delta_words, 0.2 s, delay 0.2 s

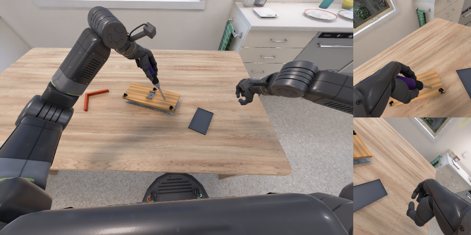R 274 398 344, 0 100 0, -6 0 100, 1, tips 17 35 106, 18 59 107, 6 43 74, -10 40 66, -21 39 60. L -102 333 426, 21 97 -15, -15 -12 -98, 23, tips 15 -26 124, 24 -64 125, 7 -65 125, -11 -43 57, -22 -42 50. Base. Head -3 53. Camera 560, 0 84 54, 100 0 0

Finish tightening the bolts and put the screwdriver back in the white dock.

R right 0t500500500i500500500m500500499r500500500l500500500 L left 8 up 4 away 52 tipaway 5 ccw 7 tipleft 14 close 15t502477492i497511496m499511495r500500499l500500500 B500500500
